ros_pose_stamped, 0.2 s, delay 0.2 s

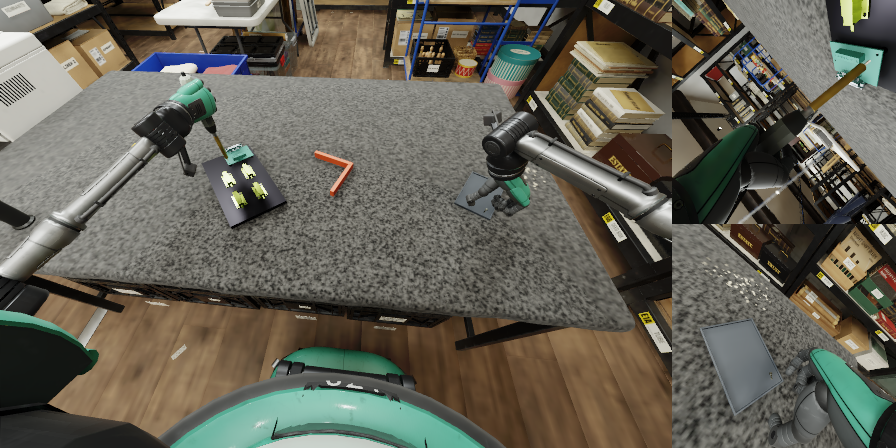R 531 -318 42, 0 18 -98, 0 -98 -18, 39, tips 15 10 115, 15 84 117, 6 43 74, -10 41 66, -21 39 60. L 680 439 209, 70 71 -5, -70 70 12, 0, tips 34 -64 103, 20 -40 66, 5 -39 66, -10 -35 61, -22 -33 58. Base. Camera 137 9 508, 55 7 -83, 10 -99 -1
right_pose: {position: {x: 0.5310, y: -0.3178, z: 0.0425}, orientation: {x: -0.996, y: -0.002, z: 0.002, w: 0.088}}
right_gripper: {position: 0.0389}
right_thumb: {thumb_x: 0.0147, thumb_y: 0.0097, thumb_z: 0.1154}
right_index: {index_x: 0.0152, index_y: 0.0840, index_z: 0.1165}
right_middle: {middle_x: 0.0063, middle_y: 0.0433, middle_z: 0.0740}
right_ring: {ring_x: -0.0097, ring_y: 0.0406, ring_z: 0.0663}
right_little: {little_x: -0.0214, little_y: 0.0387, little_z: 0.0600}
left_pose: {position: {x: 0.6800, y: 0.4390, z: 0.2086}, orientation: {x: -0.240, y: 0.685, z: 0.304, w: 0.617}}
left_gripper: {position: 0.0000}
left_thumb: {thumb_x: 0.0345, thumb_y: -0.0643, thumb_z: 0.1027}
left_index: {index_x: 0.0203, index_y: -0.0398, index_z: 0.0656}
left_middle: {middle_x: 0.0053, middle_y: -0.0385, middle_z: 0.0657}
left_ring: {ring_x: -0.0096, ring_y: -0.0347, ring_z: 0.0612}
left_little: {little_x: -0.0223, little_y: -0.0329, little_z: 0.0583}
base: {forward: 0.0000, left: 0.0000, turn_left: 0.000}

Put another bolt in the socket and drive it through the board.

right_pose: {position: {x: 0.5306, y: -0.3175, z: 0.0421}, orientation: {x: -0.996, y: -0.003, z: 0.002, w: 0.089}}
right_gripper: {position: 0.0390}
right_thumb: {thumb_x: 0.0142, thumb_y: 0.0099, thumb_z: 0.1146}
right_index: {index_x: 0.0150, index_y: 0.0841, index_z: 0.1161}
right_middle: {middle_x: 0.0063, middle_y: 0.0433, middle_z: 0.0739}
right_ring: {ring_x: -0.0098, ring_y: 0.0407, ring_z: 0.0661}
right_little: {little_x: -0.0210, little_y: 0.0387, little_z: 0.0595}
left_pose: {position: {x: 0.6801, y: 0.4382, z: 0.2064}, orientation: {x: -0.243, y: 0.686, z: 0.302, w: 0.616}}
left_thumb: {thumb_x: 0.0340, thumb_y: -0.0653, thumb_z: 0.1020}
left_index: {index_x: 0.0213, index_y: -0.0478, index_z: 0.0586}
left_middle: {middle_x: 0.0050, middle_y: -0.0465, middle_z: 0.0591}
left_ring: {ring_x: -0.0102, ring_y: -0.0417, ring_z: 0.0543}
left_little: {little_x: -0.0219, little_y: -0.0389, little_z: 0.0483}
base: {forward: 0.0000, left: 0.0001, turn_left: 0.000}
